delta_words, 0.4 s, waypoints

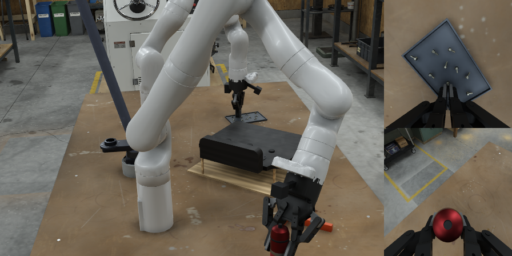R 153 635 901, -39 82 -42, -73 0 68, 37. L 157 786 2039, 0 100 0, -33 0 -94, 2. Camera 814, -2 38 92, 100 4 0

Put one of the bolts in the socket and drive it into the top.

R up 13 tipaway 0 close 10 L up 5 cw 1 close 2
